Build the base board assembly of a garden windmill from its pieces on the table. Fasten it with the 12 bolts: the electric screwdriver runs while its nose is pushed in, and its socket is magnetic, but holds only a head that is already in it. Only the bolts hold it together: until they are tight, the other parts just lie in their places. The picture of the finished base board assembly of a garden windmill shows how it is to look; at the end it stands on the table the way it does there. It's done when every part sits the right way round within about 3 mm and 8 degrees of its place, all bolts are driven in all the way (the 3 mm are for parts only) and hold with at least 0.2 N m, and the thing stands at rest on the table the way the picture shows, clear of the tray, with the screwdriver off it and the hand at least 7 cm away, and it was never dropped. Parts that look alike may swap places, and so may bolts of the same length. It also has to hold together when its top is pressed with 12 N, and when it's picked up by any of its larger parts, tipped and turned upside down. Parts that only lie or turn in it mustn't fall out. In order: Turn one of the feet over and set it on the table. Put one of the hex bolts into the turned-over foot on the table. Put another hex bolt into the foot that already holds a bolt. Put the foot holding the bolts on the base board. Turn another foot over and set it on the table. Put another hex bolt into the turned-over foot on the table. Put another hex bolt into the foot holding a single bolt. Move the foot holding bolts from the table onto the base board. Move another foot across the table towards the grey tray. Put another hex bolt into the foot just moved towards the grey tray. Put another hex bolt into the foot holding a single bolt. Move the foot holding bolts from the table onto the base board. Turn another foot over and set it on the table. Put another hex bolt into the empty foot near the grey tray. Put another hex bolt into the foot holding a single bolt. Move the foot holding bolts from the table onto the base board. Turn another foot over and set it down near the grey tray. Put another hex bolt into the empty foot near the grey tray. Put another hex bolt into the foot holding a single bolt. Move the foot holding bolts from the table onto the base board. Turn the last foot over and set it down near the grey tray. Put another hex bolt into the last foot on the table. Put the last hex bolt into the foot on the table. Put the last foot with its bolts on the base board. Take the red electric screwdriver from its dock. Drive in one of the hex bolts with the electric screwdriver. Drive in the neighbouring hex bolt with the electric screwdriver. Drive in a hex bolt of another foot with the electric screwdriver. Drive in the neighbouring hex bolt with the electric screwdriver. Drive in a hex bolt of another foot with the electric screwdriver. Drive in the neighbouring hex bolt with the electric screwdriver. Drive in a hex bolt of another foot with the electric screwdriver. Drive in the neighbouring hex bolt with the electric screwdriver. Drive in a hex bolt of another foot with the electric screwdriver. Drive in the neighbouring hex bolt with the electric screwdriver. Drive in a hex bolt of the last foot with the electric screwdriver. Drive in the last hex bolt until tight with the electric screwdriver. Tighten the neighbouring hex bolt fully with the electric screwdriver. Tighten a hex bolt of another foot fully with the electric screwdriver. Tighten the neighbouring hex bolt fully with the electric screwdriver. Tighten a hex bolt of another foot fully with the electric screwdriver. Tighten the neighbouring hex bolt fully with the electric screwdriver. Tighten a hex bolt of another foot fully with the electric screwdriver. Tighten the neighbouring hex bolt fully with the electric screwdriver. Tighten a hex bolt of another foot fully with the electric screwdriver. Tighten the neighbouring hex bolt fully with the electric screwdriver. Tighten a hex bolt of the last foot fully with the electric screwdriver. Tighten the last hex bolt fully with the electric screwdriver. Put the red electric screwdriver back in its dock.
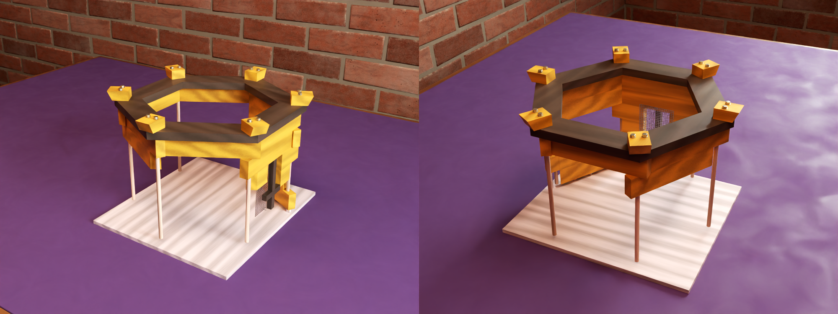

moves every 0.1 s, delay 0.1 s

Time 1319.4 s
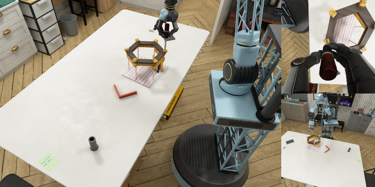C547 R545699577497600502409497542015t500476675i530511676m500515677r470595676e620571508

R501497510
hold
R500499501
hold
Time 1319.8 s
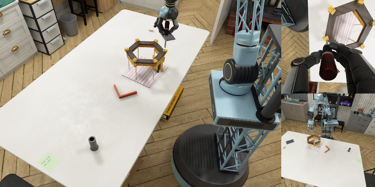C547 R545697580497600502409496542015t500476675i530511676m500515677r470595676e620571509

hold
hold
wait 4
Rt500520491
hold
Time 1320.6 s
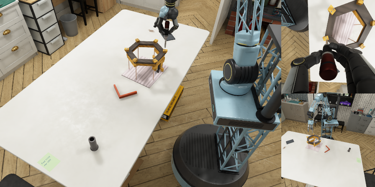C547 R545697580497600503409496541015t500476675i530511676m500515677r470595676e620571509

hold
hold
Rt500520492
hold
hold
hold
hold
hold
hold
hold
hold
hold
hold
hold
hold
hold
Ri500487494
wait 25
R501501499500500501500
R501503498
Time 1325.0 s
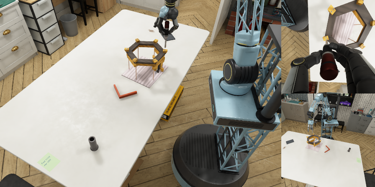C547 R545697580497600503409496541015t500477674i530511676m500515677r470595676e620571509

R501503498499500502500
R500503499
R501503500
R500503500
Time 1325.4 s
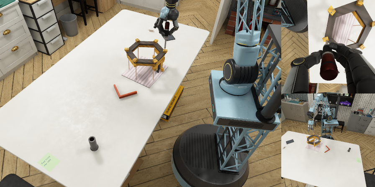C547 R545698580495600502409495541015t500477674i530511676m500515677r470595676e621571509

R500502500
R500502500
R500502500
R500502500
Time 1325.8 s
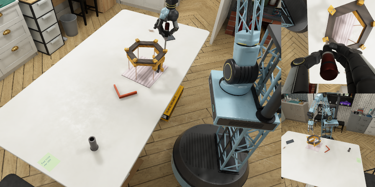C547 R545700580495600502409495542015t500477674i530511676m500515677r470595676e621571510

R500502500
hold
R500503500
R500503500
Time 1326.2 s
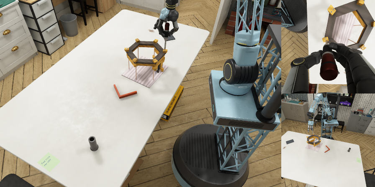C547 R545700580495600502409495542015t500477674i530511676m500515677r470595676e621571510

hold
R500503499
hold
R500504500
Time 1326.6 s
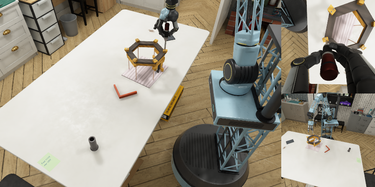C547 R545701580495600502409495542015t500477674i530511676m500515677r470595676e621571511

hold
R500503500
hold
hold
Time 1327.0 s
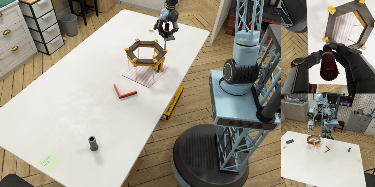C547 R545701580495600502409495542015t500477674i530511676m500515677r470595676e620572511

hold
hold
R500503499
hold
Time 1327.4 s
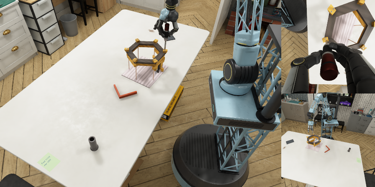C547 R545701580495600502409495542015t500477674i530511676m500515677r470595676e620572511

R500503500t500519492
hold
hold
R501503499
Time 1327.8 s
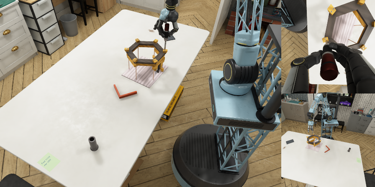C547 R545701580495600502409495542015t500477674i530511676m500515677r470595676e620572511

hold
hold
R500503500
hold
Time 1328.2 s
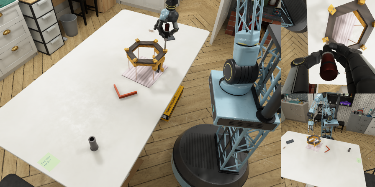C547 R545701580495600502409495541015t500477674i530510675m500515677r470595676e620572511

hold
R500503499
hold
R500503500
